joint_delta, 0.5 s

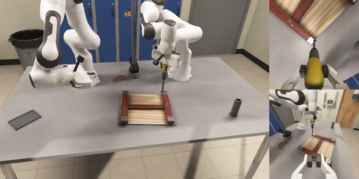R joints -33 11 17 129 54 104 34, 471 -291 1050, -33 93 -14, 94 33 0, 8. L joints 156 72 -111 161 65 80 -61, 299 144 979, -1 1 -100, -82 -57 1, 34. Camera 1417 -241 1576, -82 14 -55, 16 99 2

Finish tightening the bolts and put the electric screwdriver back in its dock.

R500499500500500499503501 L500501500500500500500466
